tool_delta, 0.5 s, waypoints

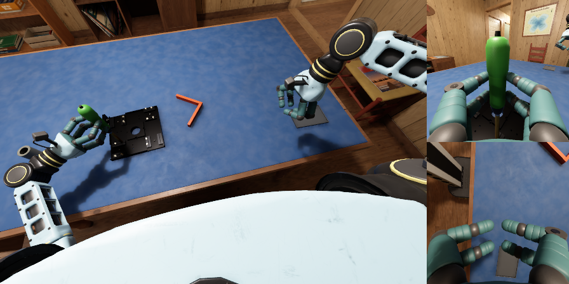R 224 417 313, -25 97 -8, -33 0 95, 9, tips 19 -13 109, 19 13 109, -19 13 109, -19 -13 109. L -372 447 288, 62 -1 78, 78 0 -62, 22, tips 19 19 130, 19 -20 131, -19 -20 131, -19 19 130. Base. Camera 1369, 0 90 44, 100 0 0

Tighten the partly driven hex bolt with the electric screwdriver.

R500501500500500500499t500500500i500499500m500500500r500500500 L503499500500499500485t500476490i501542471m501543471r501460474 B500500500
